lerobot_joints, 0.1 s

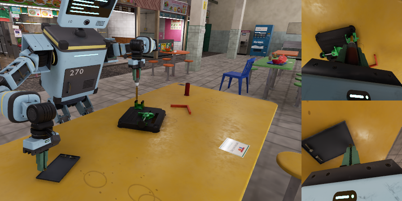R joints 84 54 -61 72 -119 86 -5, 570 -494 45, 6 -18 -98, 34 -92 19, 4. L joints 127 48 -90 121 100 -93 75, 416 190 240, 0 0 -100, -1 100 0, 30. Torso joints 410. Base. Camera 1229 -688 529, -58 74 -35, 78 63 3
{"right_j1.pos": 84.1, "right_j2.pos": 53.7, "right_j3.pos": -60.8, "right_j4.pos": 72.3, "right_j5.pos": -119.2, "right_j6.pos": 86.1, "right_j7.pos": -4.9, "right_grip.pos": 3, "left_j1.pos": 126.9, "left_j2.pos": 47.5, "left_j3.pos": -89.8, "left_j4.pos": 121.4, "left_j5.pos": 100.4, "left_j6.pos": -93.2, "left_j7.pos": 74.6, "left_grip.pos": 27, "t1.pos": 409.5, "forward.pos": 0.0, "left.pos": 0.0, "turn_left.pos": 0.0}

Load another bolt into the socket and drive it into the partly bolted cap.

{"right_j1.pos": 84.7, "right_j2.pos": 53.7, "right_j3.pos": -60.6, "right_j4.pos": 72.4, "right_j5.pos": -119.0, "right_j6.pos": 86.9, "right_j7.pos": -5.1, "right_grip.pos": 0, "left_j1.pos": 126.7, "left_j2.pos": 47.6, "left_j3.pos": -89.9, "left_j4.pos": 121.5, "left_j5.pos": 100.2, "left_j6.pos": -93.0, "left_j7.pos": 74.5, "left_grip.pos": 1, "t1.pos": 409.4, "forward.pos": 0.0, "left.pos": 0.1, "turn_left.pos": 0.0}
